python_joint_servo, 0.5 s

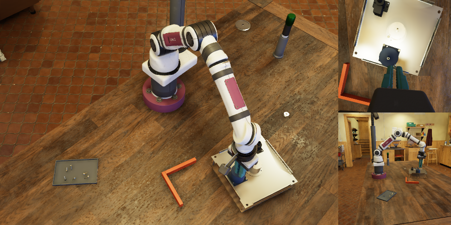R joints 18 42 79 -11 71 -128, 460 -118 892, 2 14 -99, 100 -9 1, 6. Camera 673 -657 1880, -42 44 -79, 70 71 2
arm.servo_j([0.322, 0.740, 1.374, -0.187, 1.244, -2.226])
arm.gripper.move(0.006)

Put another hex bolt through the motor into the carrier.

arm.servo_j([0.276, 0.790, 1.399, -0.306, 1.116, -2.404])
arm.gripper.move(0.004)
